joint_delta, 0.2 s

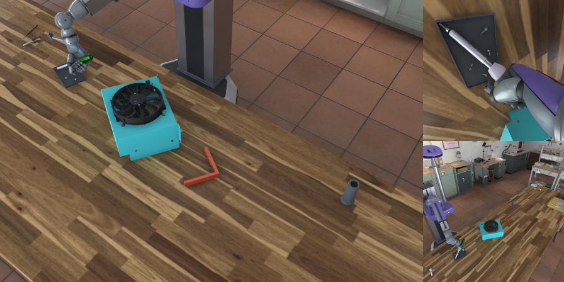R joints 14 75 99 -148 71 -38, 678 -42 47, 74 46 -48, -61 16 -78, 0, tips 35 64 102, 19 32 75, 6 29 74, -8 27 69, -19 29 64. Torso joints 650. Base. Camera 1492 1259 1344, -51 -37 -77, -59 81 0

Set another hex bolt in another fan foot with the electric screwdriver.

R505494491528465486500t499501499i500499499m500501500r500500500l501501492 B500500500
